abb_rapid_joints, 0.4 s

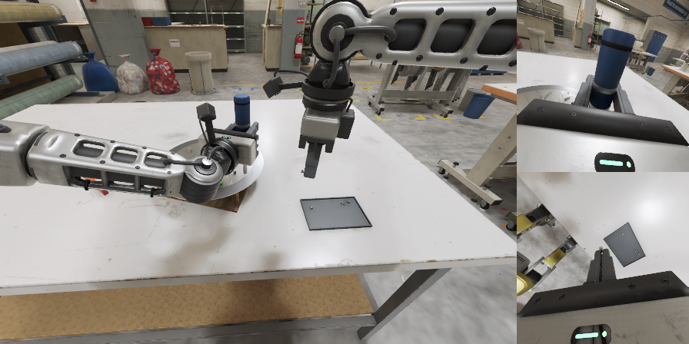R joints 116 35 -100 103 -69 90 -2, 415 -122 168, 0 0 -100, 93 -37 0, 2. L joints 97 25 -114 108 -12 -62 -65, 578 -10 180, 93 -38 -1, -38 -93 0, 34. Torso joints 269. Base. Head -4 38. Camera 125 -6 395, 79 -6 -62, -7 -100 0
T_ROB_R: MoveAbsJ [115.6,35.5,-100.4,103.3,-68.7,89.7,-2.2], vmax, fine, tool0;
T_ROB_R: g_MoveTo 1.7;
T_ROB_L: MoveAbsJ [96.8,24.7,-113.6,107.7,-12.5,-61.9,-65.3], vmax, fine, tool0;
T_ROB_L: g_MoveTo 33.6;
Set_torso [269.1];
Set_base [0.0,0.0,0.0];
Set_head [-4.1,38.1];

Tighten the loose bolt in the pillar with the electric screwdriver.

T_ROB_R: MoveAbsJ [115.6,35.4,-100.4,103.2,-68.7,89.7,-2.3], vmax, fine, tool0;
T_ROB_R: g_MoveTo 0.0;
T_ROB_L: MoveAbsJ [96.1,24.5,-113.9,107.4,-13.5,-62.1,-64.9], vmax, fine, tool0;
T_ROB_L: g_MoveTo 0.0;
